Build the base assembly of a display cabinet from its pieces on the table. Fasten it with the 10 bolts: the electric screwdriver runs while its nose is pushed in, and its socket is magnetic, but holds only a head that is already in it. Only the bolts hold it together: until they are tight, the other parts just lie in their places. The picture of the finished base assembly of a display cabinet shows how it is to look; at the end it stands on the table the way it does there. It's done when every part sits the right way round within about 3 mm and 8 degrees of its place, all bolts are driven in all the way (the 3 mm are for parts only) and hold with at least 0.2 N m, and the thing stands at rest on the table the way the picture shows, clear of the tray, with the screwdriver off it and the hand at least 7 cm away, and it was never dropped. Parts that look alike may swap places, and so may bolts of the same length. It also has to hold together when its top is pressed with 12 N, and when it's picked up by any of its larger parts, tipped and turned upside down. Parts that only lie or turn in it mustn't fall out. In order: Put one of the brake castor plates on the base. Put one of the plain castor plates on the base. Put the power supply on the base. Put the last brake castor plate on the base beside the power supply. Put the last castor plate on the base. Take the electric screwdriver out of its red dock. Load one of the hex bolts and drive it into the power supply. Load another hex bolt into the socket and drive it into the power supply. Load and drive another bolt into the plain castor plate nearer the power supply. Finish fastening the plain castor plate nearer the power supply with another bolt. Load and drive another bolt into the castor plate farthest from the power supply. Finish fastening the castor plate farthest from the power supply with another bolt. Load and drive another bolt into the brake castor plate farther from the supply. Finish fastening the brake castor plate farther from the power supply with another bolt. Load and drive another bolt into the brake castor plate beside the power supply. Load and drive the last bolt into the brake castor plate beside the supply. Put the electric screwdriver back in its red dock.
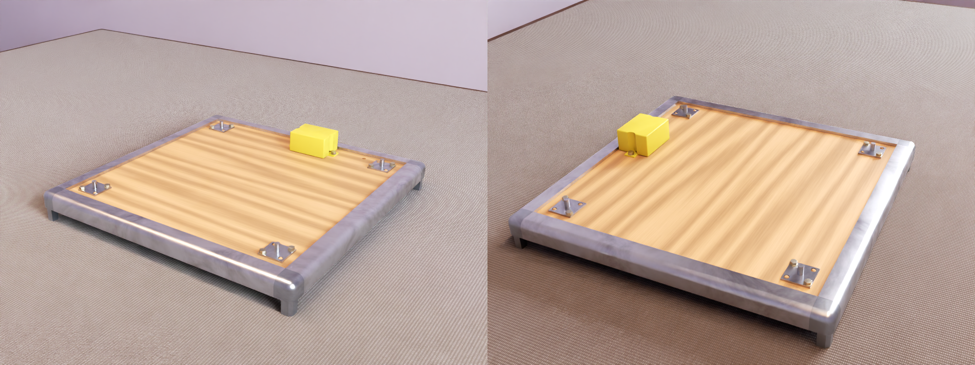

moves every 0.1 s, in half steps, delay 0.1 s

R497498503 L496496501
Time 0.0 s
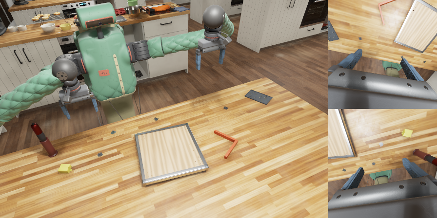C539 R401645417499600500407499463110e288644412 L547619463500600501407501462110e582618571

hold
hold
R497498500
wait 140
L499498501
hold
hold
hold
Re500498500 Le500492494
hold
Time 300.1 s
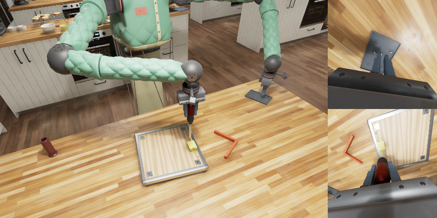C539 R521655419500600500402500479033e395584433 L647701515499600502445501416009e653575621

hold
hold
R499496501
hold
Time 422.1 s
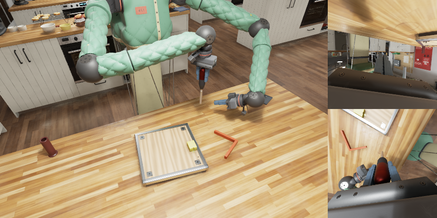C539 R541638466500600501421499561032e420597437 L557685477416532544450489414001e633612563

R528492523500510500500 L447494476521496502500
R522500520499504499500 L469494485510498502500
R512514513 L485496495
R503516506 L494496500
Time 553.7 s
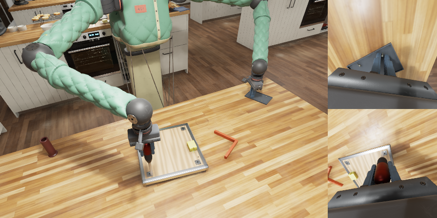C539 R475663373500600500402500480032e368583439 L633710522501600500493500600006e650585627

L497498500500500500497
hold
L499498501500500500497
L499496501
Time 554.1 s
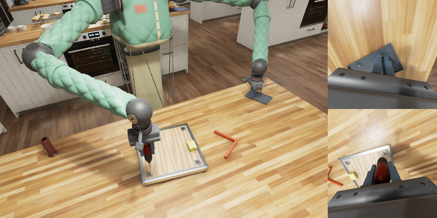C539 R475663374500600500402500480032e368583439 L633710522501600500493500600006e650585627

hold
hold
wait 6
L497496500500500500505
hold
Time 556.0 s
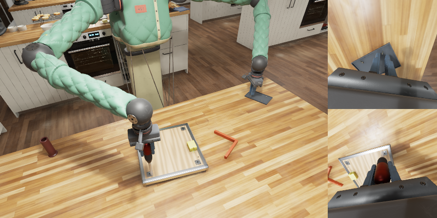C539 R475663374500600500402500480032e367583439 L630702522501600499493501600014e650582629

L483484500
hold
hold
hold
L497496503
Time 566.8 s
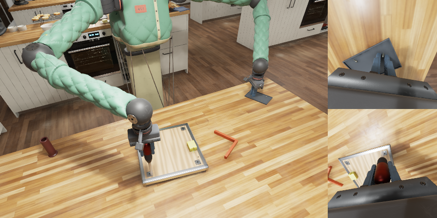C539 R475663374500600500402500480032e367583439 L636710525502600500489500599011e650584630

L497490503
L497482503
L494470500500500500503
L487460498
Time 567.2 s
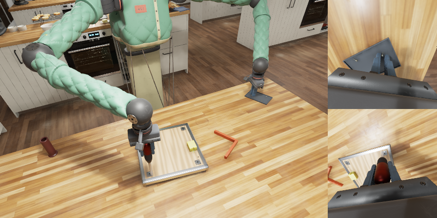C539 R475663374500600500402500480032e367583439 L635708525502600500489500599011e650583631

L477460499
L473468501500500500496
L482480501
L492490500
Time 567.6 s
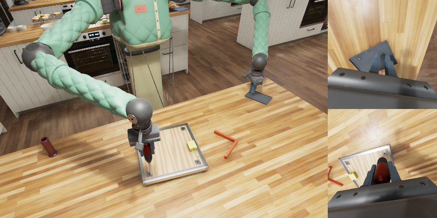C539 R475663374500600500402500480032e367583439 L631701525502600500489500599014e650581632

hold
hold
hold
hold
hold
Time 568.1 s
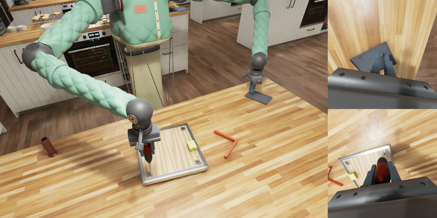C539 R475663374500600500402500480032e368583439 L631701524501600500489500599010e650581632

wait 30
L499500501
L499516501500498500500
L499534501
L499538501500498500500e501522469
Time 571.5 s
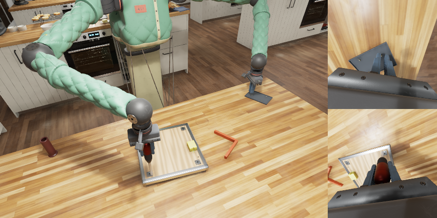C539 R475663374500600500402500480032e368583439 L631705524501600500488500599010e650583631

L499532501
L499516499
hold
L499496501
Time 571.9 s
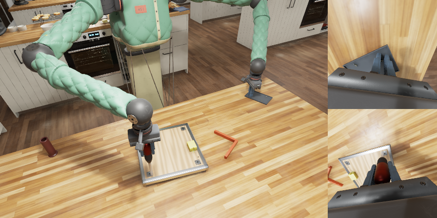C539 R475663373500600500402500480032e367584439 L631709524501600500488500599010e650584629

hold
hold
hold
hold
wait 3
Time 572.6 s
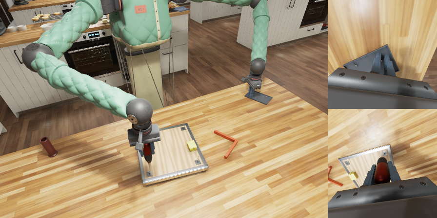C539 R475663374500600500402500480032e367584439 L631709524501600500488500599010e650584629

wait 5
L496498501
L496500501
L496500501
hold
L497498503500500500497
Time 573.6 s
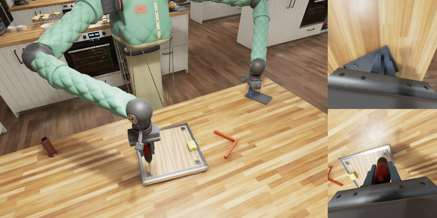C539 R475663374500600500402500480032e367584439 L631710524501600500488500599011e650584629

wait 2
L499498501500500500508
hold
L499498501500500500497
L497498500499500499497
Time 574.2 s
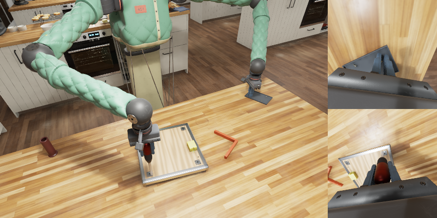C539 R475663374500600500402500480032e367584439 L631710525501600500488500599008e650584629

hold
L499498501500500500497
L499498501
hold
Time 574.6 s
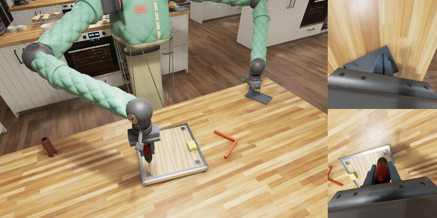C539 R475663374500600500402500480032e368584439 L631710524501600500488500599002e650584629

L499498501500500500508
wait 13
L499492501501500499492
L499482501
L499470501
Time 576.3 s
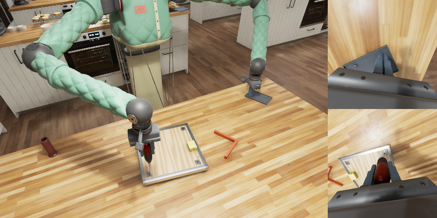C539 R475663374500600500402500480032e368584439 L631709525501600500488500599001e650584629

L500460503
L500462503
L499476501
hold
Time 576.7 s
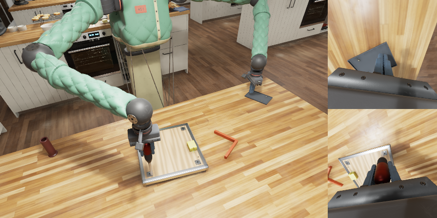C539 R475663374500600500402500480032e367584439 L631702525501600500488500599001e650581631

hold
hold
hold
hold
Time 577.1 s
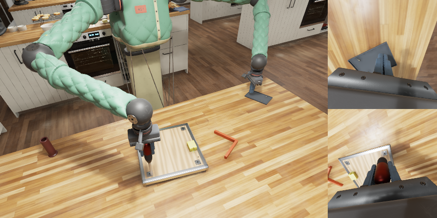C539 R475663374500600500402500480032e367584439 L631703525501600500488500599001e650581631

hold
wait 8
R497494503
R498484504
R498478504
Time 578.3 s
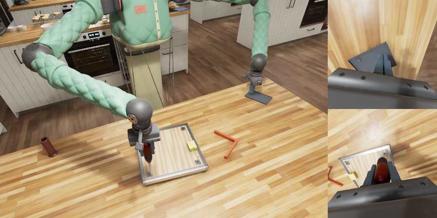C539 R475663374500600500402500480032e367583439 L631703525501600500488500599001e650581631

R497490503499498501500
R497506503
R497506503500500500500
R497500500
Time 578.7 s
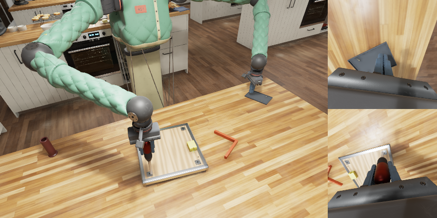C539 R475663374499600500402499479032e367583439 L631703525501600500488500599001e650581631

hold
hold
hold
hold
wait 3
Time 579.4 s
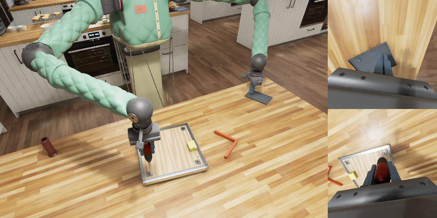C539 R475663374500600500402500479032e367583439 L631703525501600500488500599001e650581631

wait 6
R497498503
R497502503
R496502501
R497500500
R499498501
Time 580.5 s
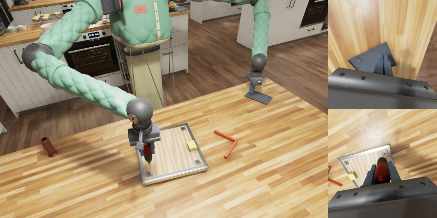C539 R475664374500600500402500479032e367584439 L631703525501600500488500599001e650581631

R500498503
hold
R497498503
R496498504
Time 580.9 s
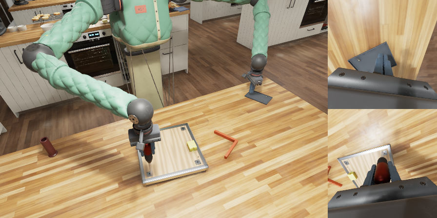C539 R475664374500600500402500479032e368584439 L631703525501600500488500599001e650581631

R496498504
R496498501
R496498501
R494498500
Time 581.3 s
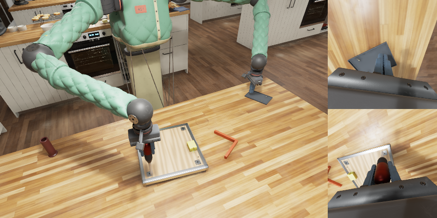C539 R475665374500600500402500479032e367584439 L631703525501600500488500599001e650581631

hold
R496498498
hold
R497496500
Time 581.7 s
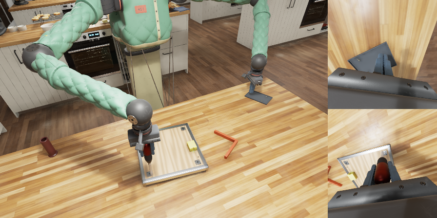C539 R475665374500600500402500479032e367584439 L631703525501600500488500599001e650581631

R499498501
hold
R497496503
hold
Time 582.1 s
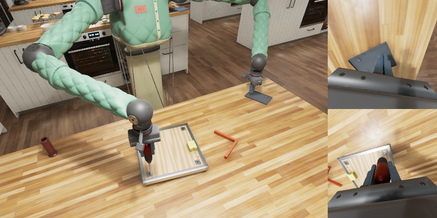C539 R475665374500600500402500479032e367584439 L631703525501600500488500599001e650581631

hold
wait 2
Re518534502
hold
hold
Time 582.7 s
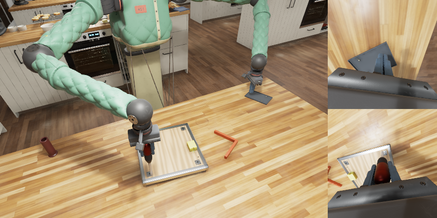C539 R475665374500600500402500479032e367588440 L631703525501600500488500599001e650581631

hold
hold
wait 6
R499498501
R499502501
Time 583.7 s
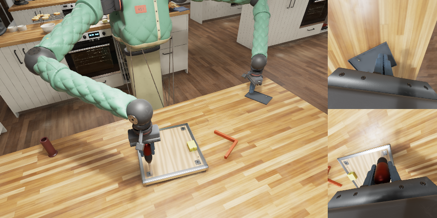C539 R475665374500600500402500479032e367588440 L631703525501600500488500599001e650581631

R499504501
hold
R497506503
hold
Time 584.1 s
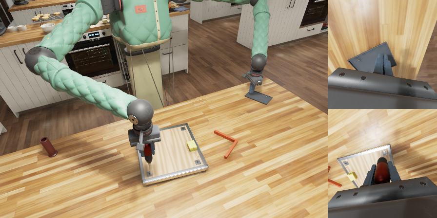C539 R475665374500600500402500479032e368588440 L631703525501600500488500599001e650581631

hold
R496504501
R496506501
hold
